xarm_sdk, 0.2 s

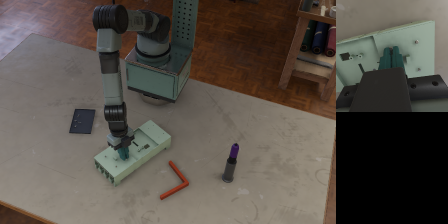R 485 55 89, 9 16 -98, 90 -44 1, 6. Camera 1345 531 1347, -66 -23 -72, -37 93 4
arm.set_servo_cartesian([484.6, 54.7, 88.6, 179.5, -10.3, 63.8])
arm.set_gripper_position(55)

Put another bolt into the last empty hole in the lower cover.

arm.set_servo_cartesian([485.3, 55.5, 86.7, 179.5, -10.2, 63.8])
arm.set_gripper_position(1)
